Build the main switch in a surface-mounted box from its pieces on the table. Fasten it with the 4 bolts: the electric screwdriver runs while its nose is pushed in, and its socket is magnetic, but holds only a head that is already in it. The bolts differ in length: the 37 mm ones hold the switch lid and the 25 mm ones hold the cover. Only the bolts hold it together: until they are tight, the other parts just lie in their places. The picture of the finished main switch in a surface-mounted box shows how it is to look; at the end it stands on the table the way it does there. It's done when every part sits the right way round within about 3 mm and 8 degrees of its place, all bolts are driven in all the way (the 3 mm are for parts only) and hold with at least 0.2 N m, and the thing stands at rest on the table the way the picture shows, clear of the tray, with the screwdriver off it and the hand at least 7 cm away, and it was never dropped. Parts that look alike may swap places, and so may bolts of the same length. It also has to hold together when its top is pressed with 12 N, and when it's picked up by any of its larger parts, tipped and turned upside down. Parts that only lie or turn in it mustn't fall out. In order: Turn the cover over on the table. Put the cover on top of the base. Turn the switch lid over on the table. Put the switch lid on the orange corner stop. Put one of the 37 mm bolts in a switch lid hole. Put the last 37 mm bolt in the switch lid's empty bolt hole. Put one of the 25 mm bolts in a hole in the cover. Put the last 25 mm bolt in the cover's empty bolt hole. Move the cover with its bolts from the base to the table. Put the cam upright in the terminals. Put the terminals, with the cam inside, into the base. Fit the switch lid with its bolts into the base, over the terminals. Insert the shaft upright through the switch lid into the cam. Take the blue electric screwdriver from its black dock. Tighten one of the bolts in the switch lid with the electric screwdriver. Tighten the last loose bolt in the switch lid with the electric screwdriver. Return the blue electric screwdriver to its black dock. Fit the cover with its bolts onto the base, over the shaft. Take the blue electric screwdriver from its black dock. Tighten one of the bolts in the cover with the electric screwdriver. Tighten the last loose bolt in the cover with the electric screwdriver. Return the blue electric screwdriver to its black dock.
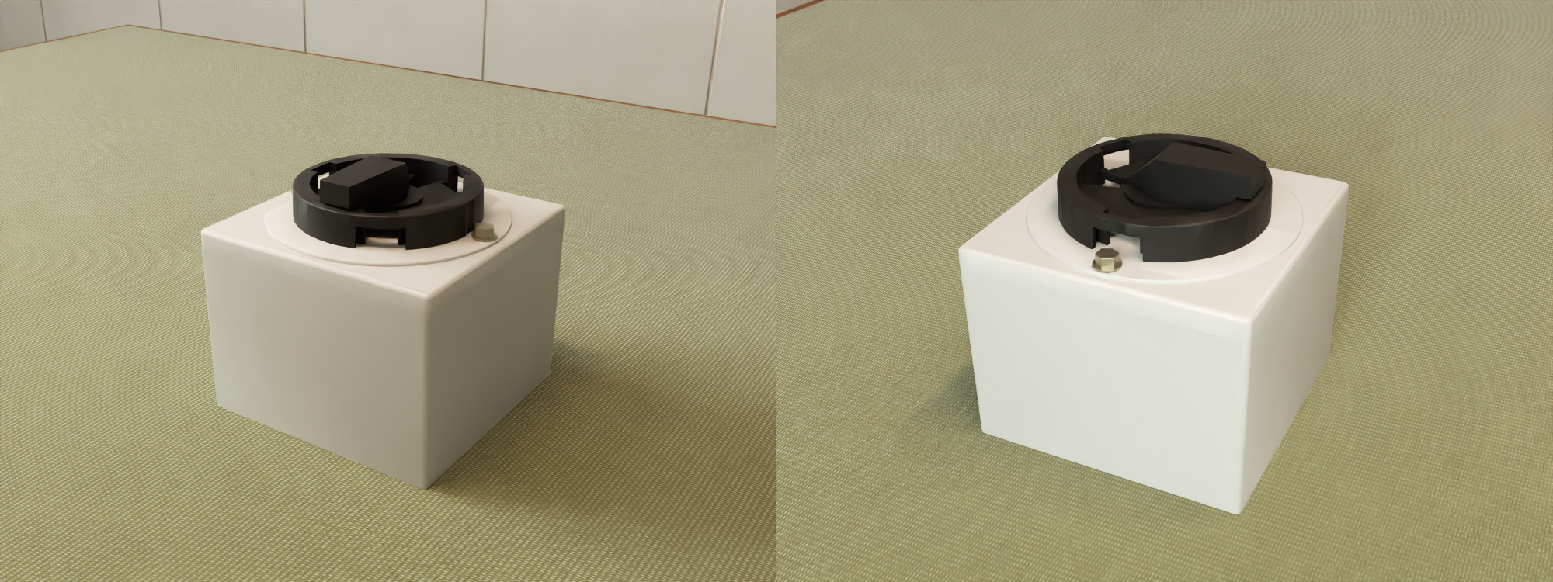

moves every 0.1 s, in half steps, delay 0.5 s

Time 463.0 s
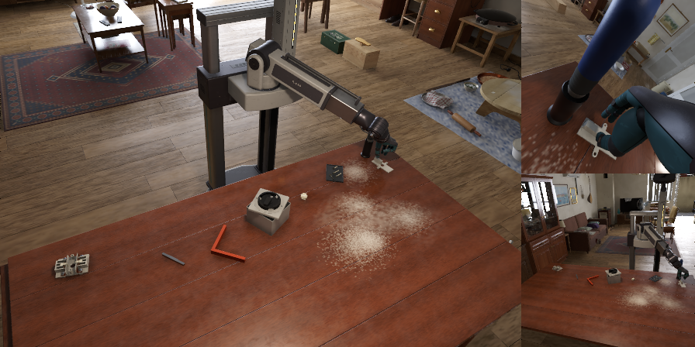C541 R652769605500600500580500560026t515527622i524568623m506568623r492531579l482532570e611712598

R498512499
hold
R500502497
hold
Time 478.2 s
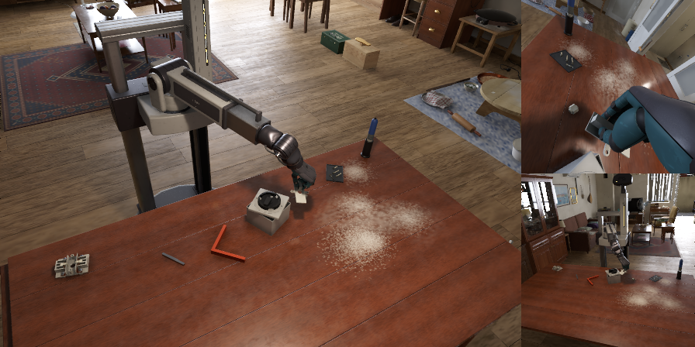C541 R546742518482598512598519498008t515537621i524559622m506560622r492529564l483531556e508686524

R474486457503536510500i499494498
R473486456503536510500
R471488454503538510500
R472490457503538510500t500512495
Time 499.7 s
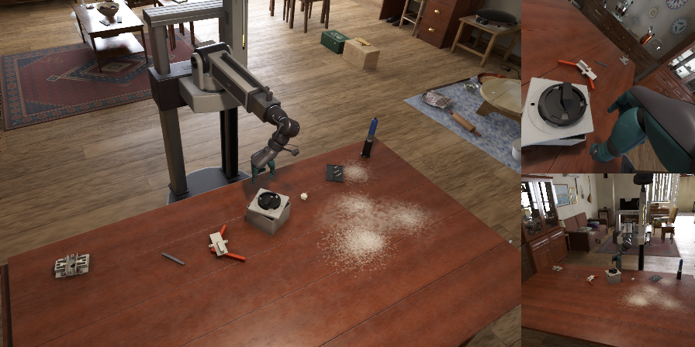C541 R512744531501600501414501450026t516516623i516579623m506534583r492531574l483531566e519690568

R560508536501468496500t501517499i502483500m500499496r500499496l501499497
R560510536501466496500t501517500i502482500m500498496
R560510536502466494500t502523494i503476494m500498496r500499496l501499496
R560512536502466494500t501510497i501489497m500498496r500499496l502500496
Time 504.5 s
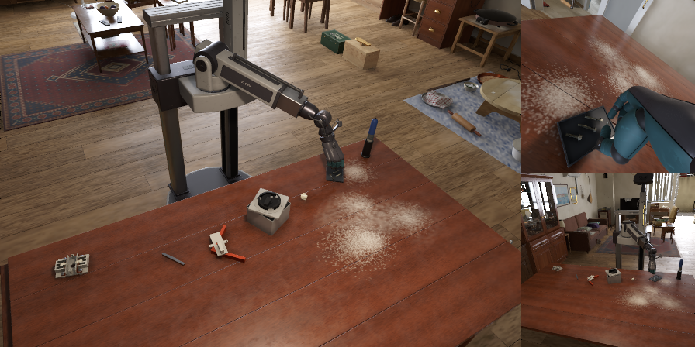C541 R593769581505599516549511413003t518532604i519563605m507536586r491531578l481532570e551709605

R503526502t500499501i500502501m499500500r500500499l501500500
R502520501501498498500i499505503m500501503r500501502l500501502
R500512500m500502504
Rl500501502
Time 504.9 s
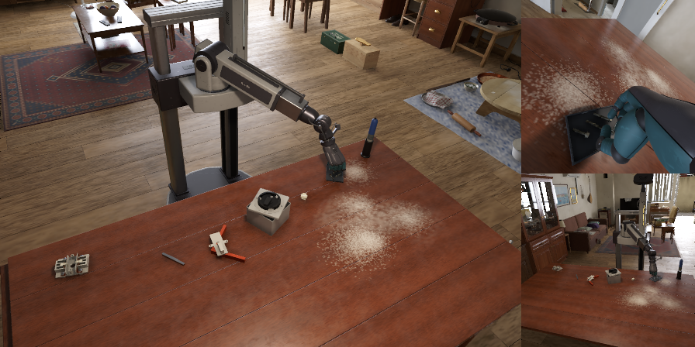C541 R595777583502599517562512422000t518537602i519557602m507535584r491531576l482532568e552716604

hold
hold
Rl500500501
hold
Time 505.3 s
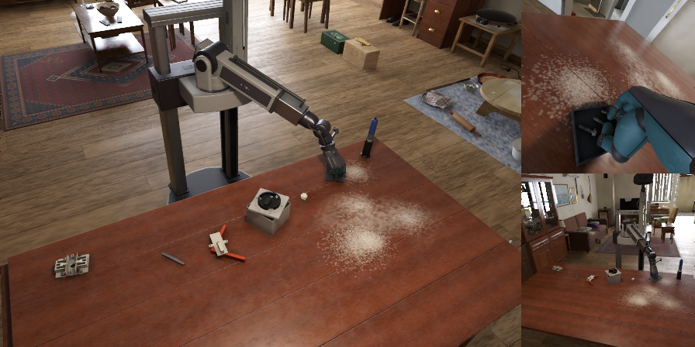C541 R595780584502599517563512424000t518535603i519560604m506536586r491531577l482532569e553719604

Rl500500501
R500502497
R500504497
R498506499
R498506499
R498506499
R500508497
R500508497
R500506497
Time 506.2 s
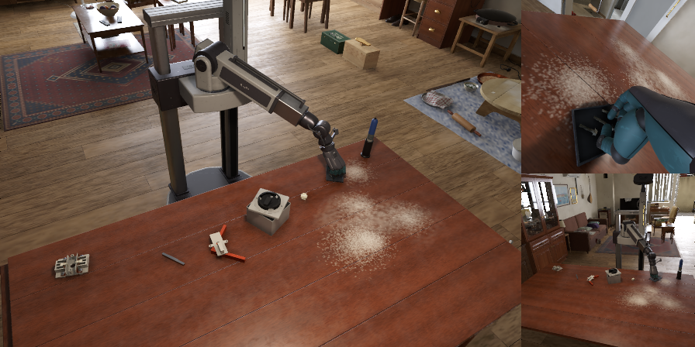C541 R595781583502598517563512423000t518535603i519561604m506537587r491532578l482532570e553720603

R498500499
hold
hold
hold
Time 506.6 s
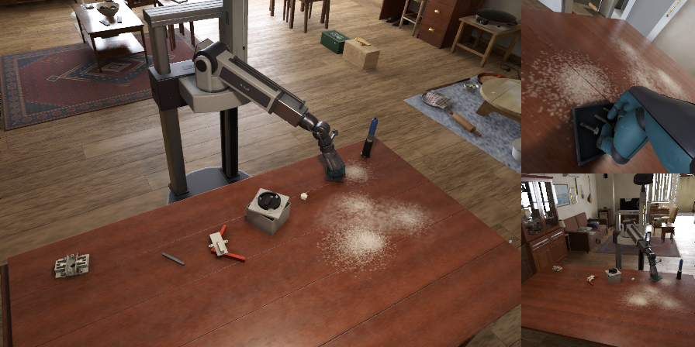C541 R595783583502599517563512423000t518535603i519560604m506536587r491532578l482532570e553721603

hold
hold
hold
Rt500502501i500498500
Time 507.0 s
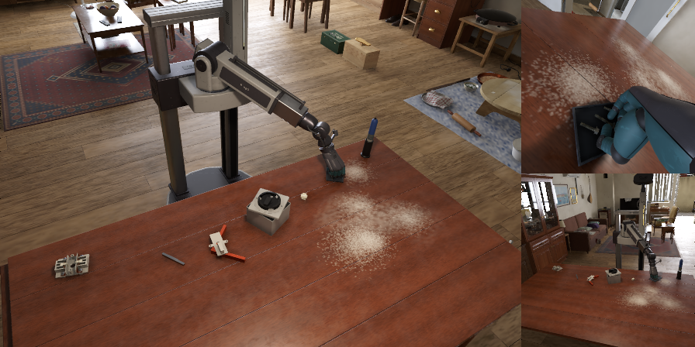C541 R595783583502599517563512423000t518535603i519560604m506536587r491532578l482532570e552721604

Rt500501500i500499500
Rt500504499i501497499m500499498r500499498l501500499
Rt500506497i501494497m500498496r500499496l501499496
Rt500506497m500498496l502499496
Rt500505498i500495498m500498496r500499496l502499496
Rt499498501i499503502m500501503r500500502l500500504
Rt499497502i499504502m500501503l500500504
Ri499505503r500501503
Ri500502501m500501502l500501502
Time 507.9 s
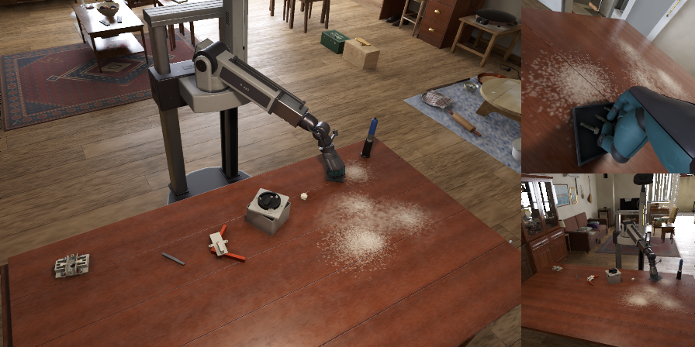C541 R595783583502599517563512423000t518539602i520556602m506535584r491531576l482532567e552721604

hold
hold
Rl500501501
Rt501500500
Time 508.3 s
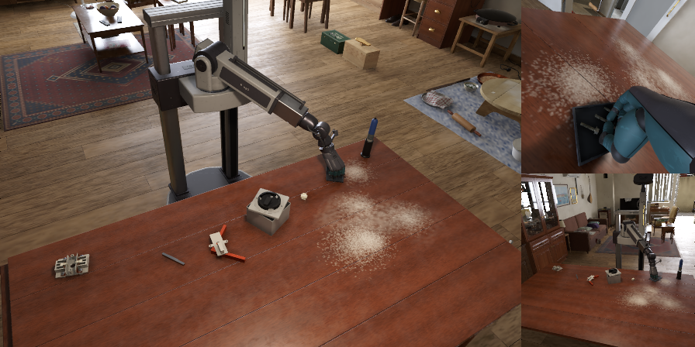C541 R595783584502598517563512423000t517539603i519557603m507535585r491531578l483531569e552721604

Rt501502500i500498499
R498502499t500505500i500495499
hold
Rt500503500i501496499
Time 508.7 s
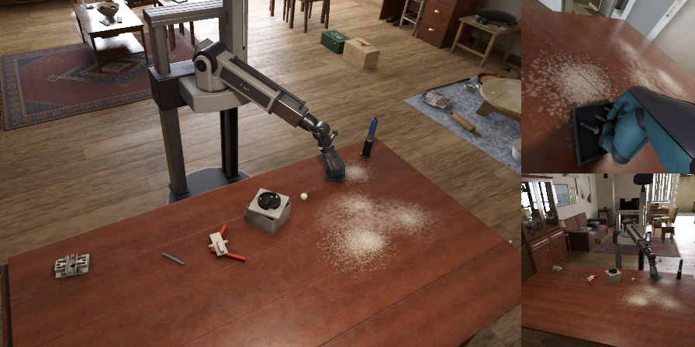C541 R595783583502599517563512423000t517537604i519558604m507536587r491532578l482532570e552721604

R501502498t500499499i500499499
Rt501502497i501497497m500499497r500499497l501500498
Rm500498496r500499496l501499496
Rt501504498i501497498m500498496r500499496
Rt500503499m500498496r500499496l501499496
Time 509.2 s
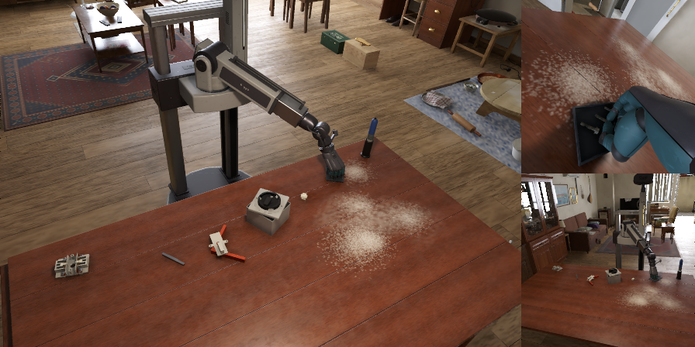C541 R595783584502599517563512423000t517540604i519555604m507536587r491532578l482532570e552721604

Rm500499496r500499496
Rr500499496l501500497
Rm500500497r500499496
Rt501503498m500500497
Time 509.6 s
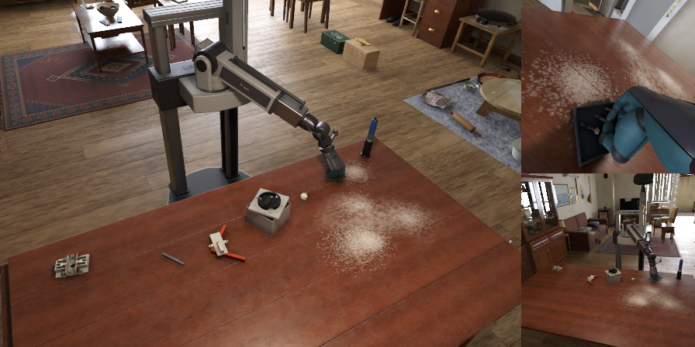C541 R595783584502599517563512423000t518540603i520554602m507534583r492531575l483531567e553722604

Ri500498500r500500497
hold
hold
hold
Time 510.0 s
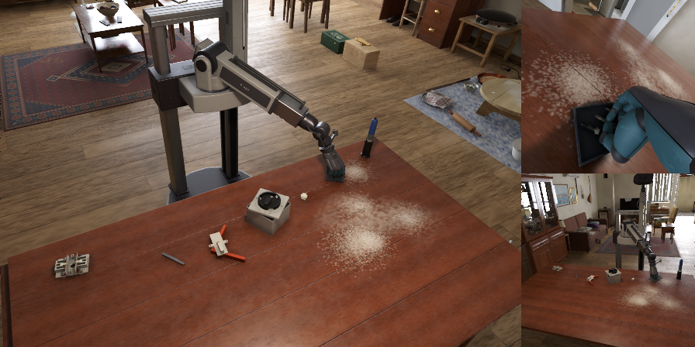C541 R595783584502598517563512423000t518540603i520554602m507533580r492530572l483531563e553721604

hold
hold
R498500499
hold
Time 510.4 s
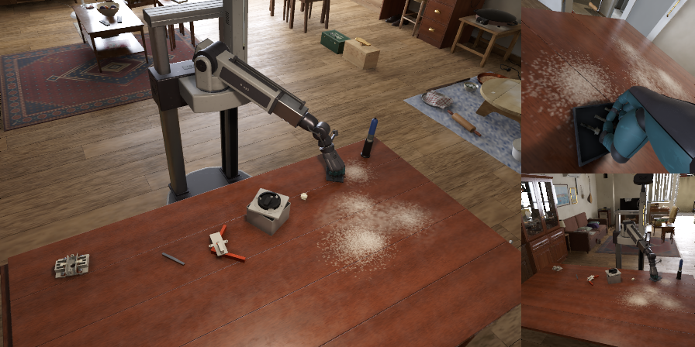C541 R595783584502598517563512423000t518541603i520554602m507534577r492530570l483531562e553721604

hold
R500502497
hold
hold
R500500497r500500498
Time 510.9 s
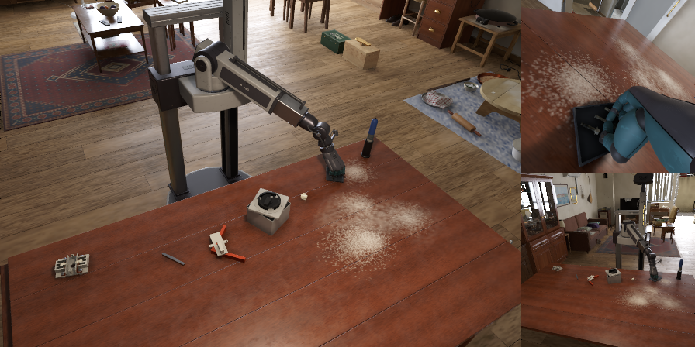C541 R595783584502598517563512423000t518541603i520553602m507533577r492530570l483531562e553721604

R500498497m500500499r500500497
R500492497t500504499i500497499m500500498l500500499
R498486499m500499497r500500496l501500498
R498478499m500499497
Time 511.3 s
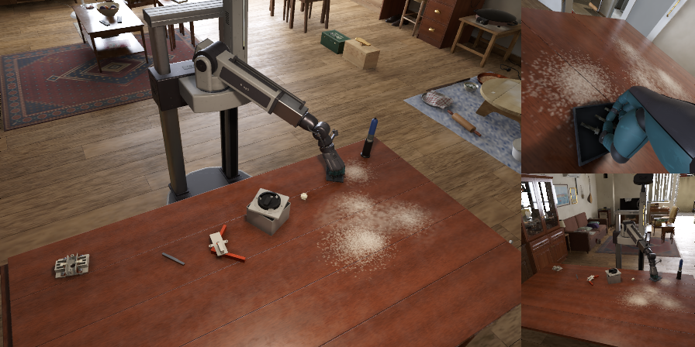C541 R595783584502598517563512423000t518541603i520553602m507533577r492530570l483531562e553721604

R500468497r500500497
R500464497
R500466497i501498498l500500501
R501476498m500500501
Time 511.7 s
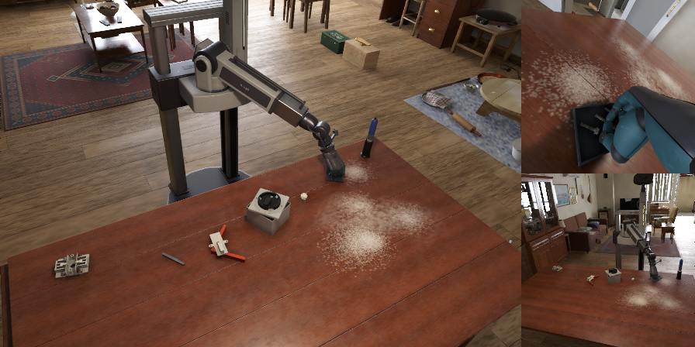C541 R595781584502598517563512423000t518541604i520554603m507533575r492530568l483531561e552720604

R498488499r499500499
Rt500502498
R500500497
Rl501500502
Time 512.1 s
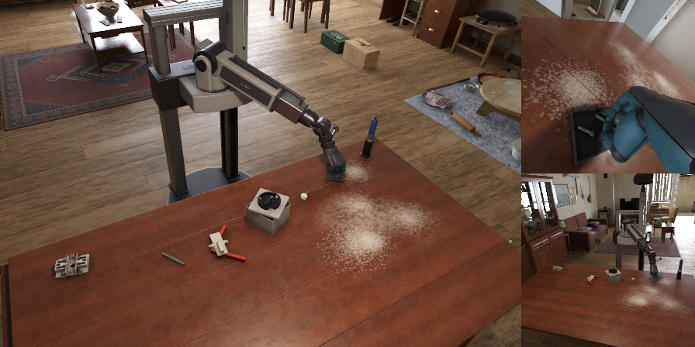C541 R595775583502599517563512423000t518541604i520554603m507533574r492529567l483531559e552714604

hold
hold
Rr500500499
Rt501503499
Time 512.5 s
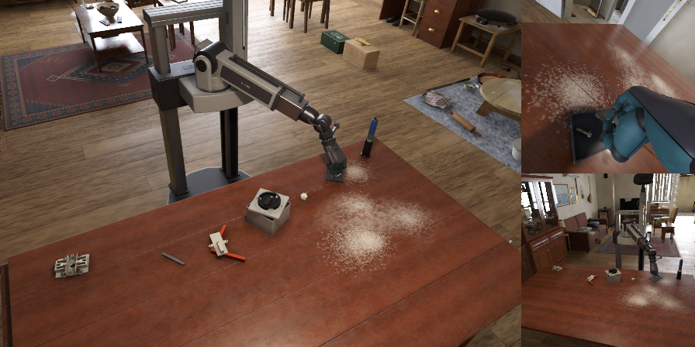C541 R595773584502598517563512423000t518541603i520554603m507533574r492529567l483531560e552713604

hold
Rm500500501r500500499
hold
hold
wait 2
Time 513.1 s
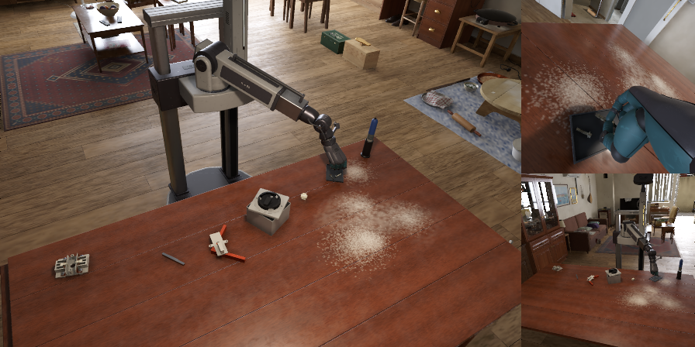C541 R595773584502598517563512423000t518541603i520554603m507533575r492529568l483531560e552713604

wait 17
Rt501503498
hold
R500498497
R498494496
R497490493501502498500i500498499
R495486489502504497500
R495484486504506495500
R495482486504506495500
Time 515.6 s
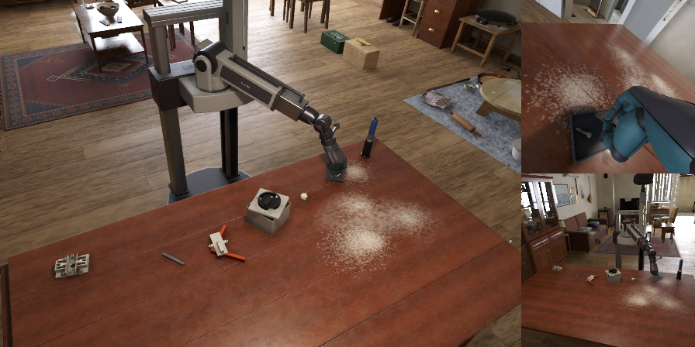C541 R595773583502599517563512423000t519541604i520554603m507533575r492529568l483531560e552713604

R495482489502506494500
R495484489501506496500
R494484488502506497500t500503498
R494484488504506495500
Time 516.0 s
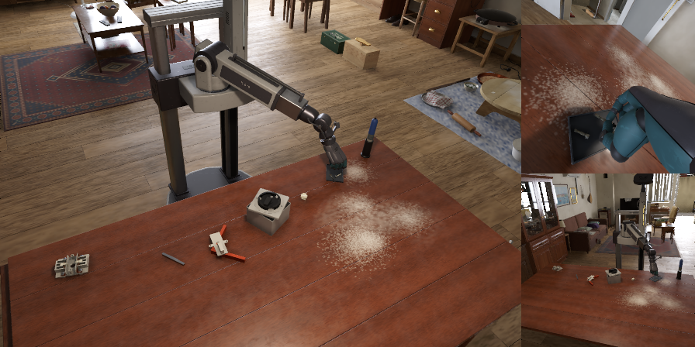C541 R595770582504598518561512422000t519541604i520554603m507533575r492529568l483531560e551711602

R494482488502504494500
R497484488502504494500
R497484488502506497500
R495484489502506497500
